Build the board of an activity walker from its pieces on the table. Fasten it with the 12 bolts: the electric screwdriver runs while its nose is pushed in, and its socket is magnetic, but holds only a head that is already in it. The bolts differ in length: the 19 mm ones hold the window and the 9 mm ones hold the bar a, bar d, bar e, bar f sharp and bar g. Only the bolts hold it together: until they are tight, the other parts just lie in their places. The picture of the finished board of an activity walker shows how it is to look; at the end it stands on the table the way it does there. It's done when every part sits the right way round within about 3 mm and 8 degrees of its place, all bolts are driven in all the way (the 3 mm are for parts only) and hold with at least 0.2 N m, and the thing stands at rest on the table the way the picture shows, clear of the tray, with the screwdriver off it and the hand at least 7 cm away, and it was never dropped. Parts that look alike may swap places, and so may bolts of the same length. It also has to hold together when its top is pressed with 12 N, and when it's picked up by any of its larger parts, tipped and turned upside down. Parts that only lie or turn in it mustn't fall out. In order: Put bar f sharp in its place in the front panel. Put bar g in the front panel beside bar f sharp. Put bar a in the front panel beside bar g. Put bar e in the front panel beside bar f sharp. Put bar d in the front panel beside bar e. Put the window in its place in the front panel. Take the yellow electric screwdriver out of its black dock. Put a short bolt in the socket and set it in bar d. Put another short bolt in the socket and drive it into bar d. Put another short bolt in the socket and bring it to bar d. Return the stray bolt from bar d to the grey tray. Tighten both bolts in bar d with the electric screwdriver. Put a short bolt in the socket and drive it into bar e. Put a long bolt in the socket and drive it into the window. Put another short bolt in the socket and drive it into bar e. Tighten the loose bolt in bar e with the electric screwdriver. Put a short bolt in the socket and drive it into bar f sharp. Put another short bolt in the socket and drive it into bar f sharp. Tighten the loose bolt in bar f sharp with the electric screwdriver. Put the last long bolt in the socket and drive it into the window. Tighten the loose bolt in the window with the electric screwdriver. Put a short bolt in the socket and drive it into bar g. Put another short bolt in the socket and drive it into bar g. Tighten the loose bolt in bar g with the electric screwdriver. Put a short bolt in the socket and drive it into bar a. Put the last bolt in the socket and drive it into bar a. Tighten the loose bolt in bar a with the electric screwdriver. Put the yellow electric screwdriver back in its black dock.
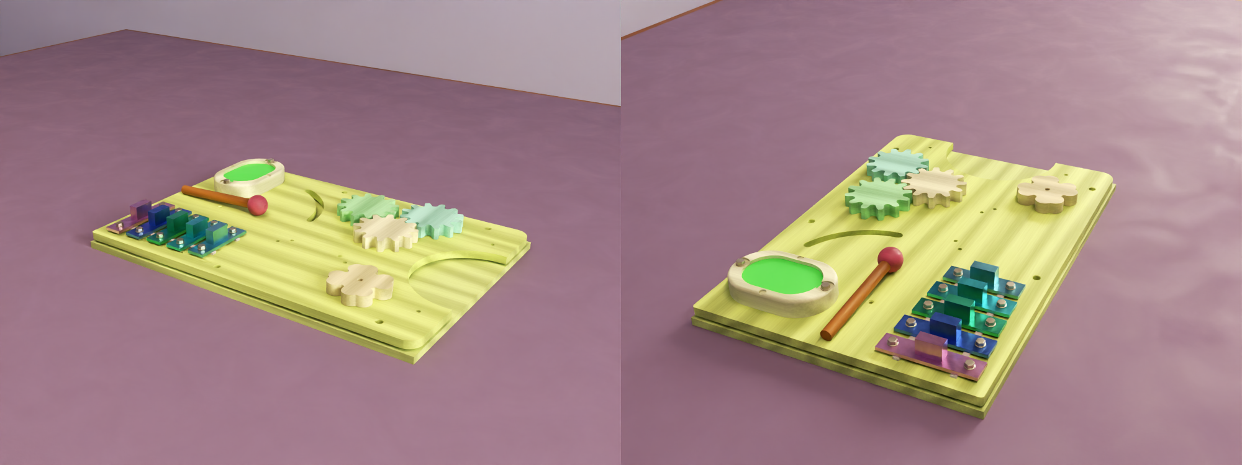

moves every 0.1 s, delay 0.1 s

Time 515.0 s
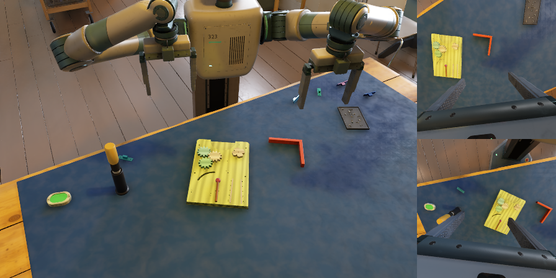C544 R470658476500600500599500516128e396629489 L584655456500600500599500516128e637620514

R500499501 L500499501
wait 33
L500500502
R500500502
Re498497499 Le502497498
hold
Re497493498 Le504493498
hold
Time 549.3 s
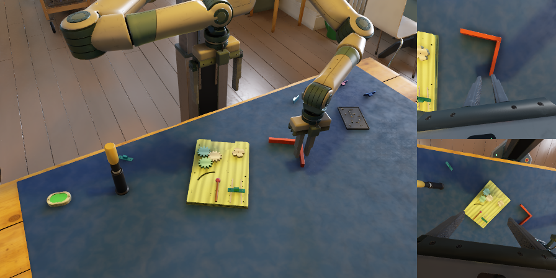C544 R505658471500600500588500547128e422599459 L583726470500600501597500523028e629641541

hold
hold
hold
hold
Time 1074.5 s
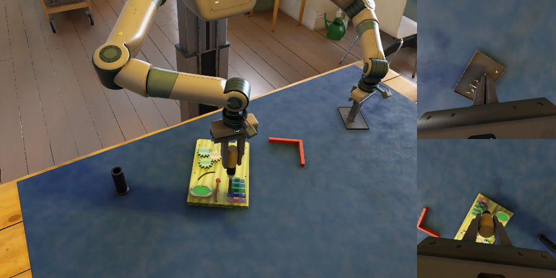C544 R517698435500600499404500472034e435622458 L653741536494600506424500435002e658648614

hold
R499499501
hold
R499500501
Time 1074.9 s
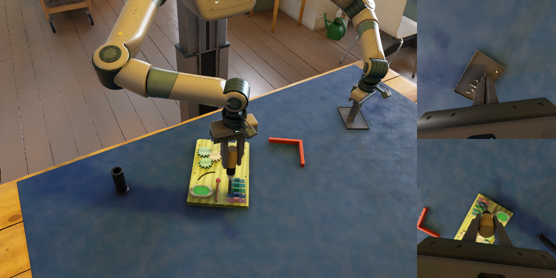C544 R516698435500600499404500472034e435622458 L653741536494600506424500435002e658648614

R500500501
R500500502
hold
R499499502
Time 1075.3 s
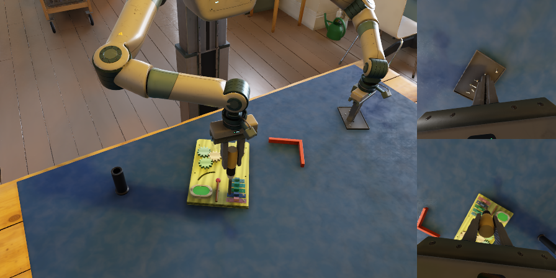C544 R517699435500600499404500472034e435623458 L653741536494600506424500435002e658648614

hold
hold
R500499500
R500499501
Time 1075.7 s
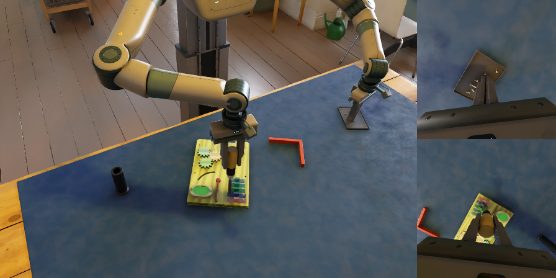C544 R516699435500600499404500472034e435623458 L653741536494600506424500435002e658648614

hold
hold
hold
R499500500
hold
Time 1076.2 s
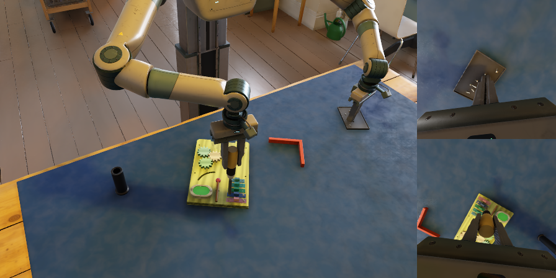C544 R517699435500600499404500472034e435623458 L653741536494600506424500435002e658648614

R499498501
hold
hold
hold
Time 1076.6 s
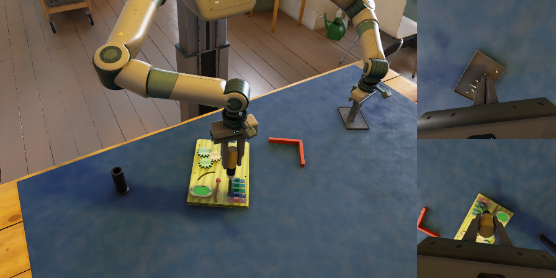C544 R517699435500600499404500472034e435623458 L653741536494600506424500435002e658648614

hold
hold
hold
hold
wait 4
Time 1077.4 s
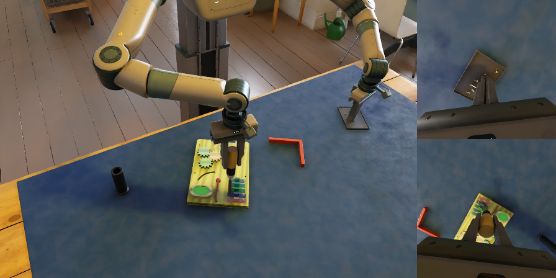C544 R517699435500600499404500472034e435623458 L653741536494600506424500435002e658648614

hold
R500499500
R500500500
R500501500
R500503500
R500504501
hold
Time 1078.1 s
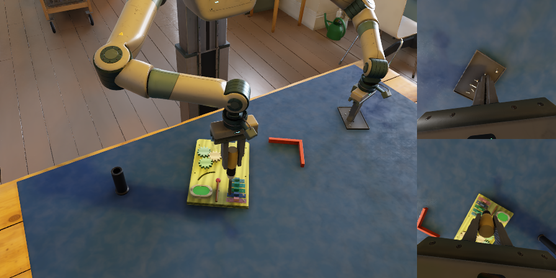C544 R517699435500600499404500472034e435623458 L653741536494600506424500435002e658648614

R499504501
hold
R498503500
hold
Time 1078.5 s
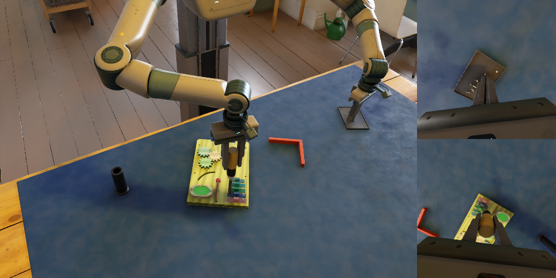C544 R517700435500600499404499472034e436623458 L653741536494600506424500435002e658648614

R499503501
hold
R499503501
hold
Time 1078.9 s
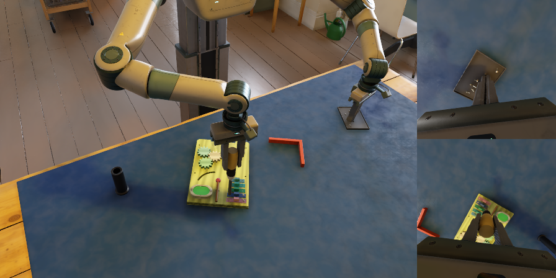C544 R517700435500600500404500472034e436623458 L653741536494600506424500435002e658648614

R498502500
R499499500
R499497501
R499497501
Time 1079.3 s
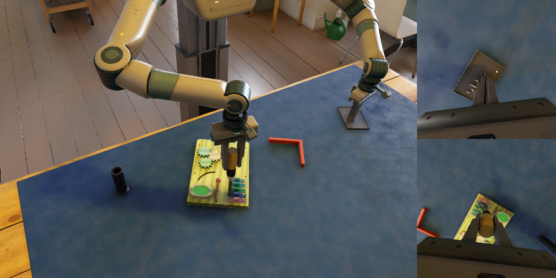C544 R517700435500600500404500472034e436623458 L653741536494600506424500435002e658648614

hold
hold
hold
hold
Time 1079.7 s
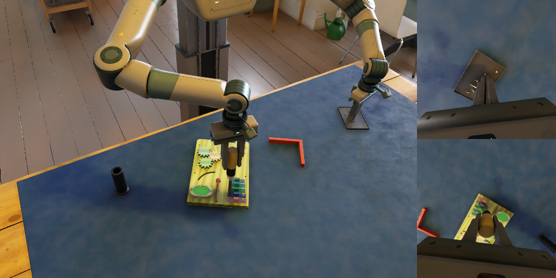C544 R517700435500600500404500472034e435623458 L653741536494600506424500435002e658648614

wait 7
R500499501
R500502501
R500504501
R499506501
R499506500
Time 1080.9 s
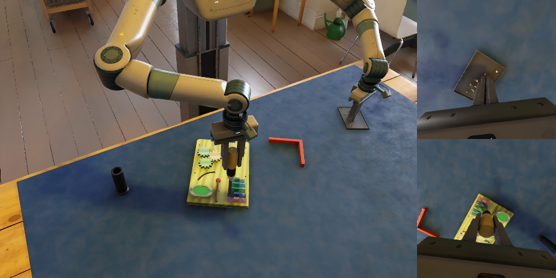C544 R517700435500600499404500472034e436623458 L653741536494600506424500435002e658648614

hold
hold
R499504501
hold
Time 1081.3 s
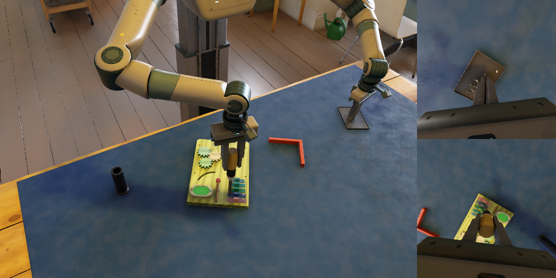C544 R517701435500600500404500472034e436624458 L653741536494600506424500435002e658648614

R499504501
R499504501
R499505501
hold
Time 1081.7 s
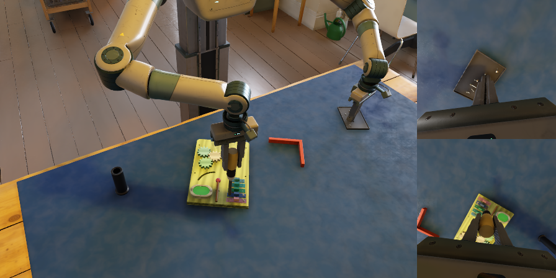C544 R517701435500600499404499472034e436624458 L653741536494600506424500435002e658648614

hold
hold
hold
R499504500
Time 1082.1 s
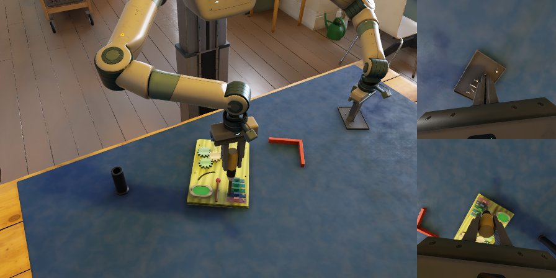C544 R517701435500600499404499472034e436624458 L653741536494600506424500435002e658648614

R499505500
hold
hold
hold
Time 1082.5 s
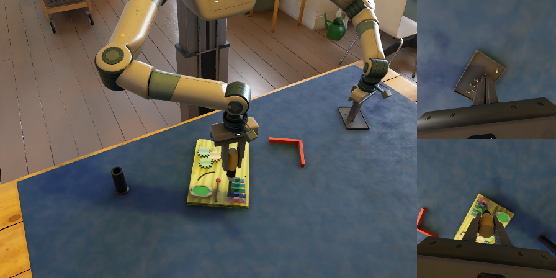C544 R517701435499600500404499472034e436624458 L653741536494600506424500435002e658648614

hold
R499505501
hold
hold
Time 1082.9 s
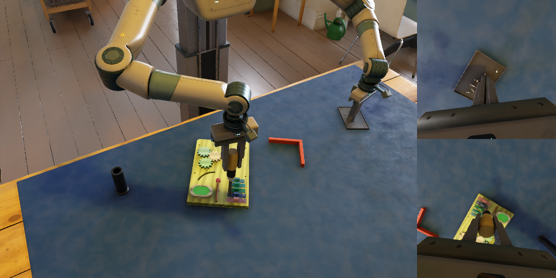C544 R517701435499600500404499471034e436624458 L653741536494600506424500435002e658648614

hold
hold
hold
hold
